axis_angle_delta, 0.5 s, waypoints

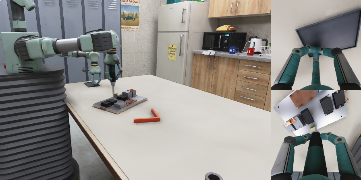R 483 -196 151, 3 2 -100, -84 54 -2, 27, tips 0 -22 146, 19 10 146, -17 11 145. L 513 228 16, 0 0 -100, -20 98 0, 0, tips 0 8 143, 5 -2 142, -5 -2 142. Base. Camera -12 -1334 421, 48 83 -27, 87 -50 1

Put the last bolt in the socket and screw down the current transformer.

right position: -0.2 -0.3 4.8; rotation: 0.61 0.79 0.08 0.7; gripper: 1.2; thumb: -0.2 3.1 -1.8; index: -3.8 -2.1 -2.9; middle: 3.4 -2.2 -2.8
left position: 0.1 -0.1 -0.2; rotation: 0.65 0.76 0.00 0.1; gripper: 0.8; thumb: 0.0 -1.3 -0.8; index: -1.8 1.0 -1.3; middle: 1.8 1.0 -1.3
base: 0.0 0.0 0.0
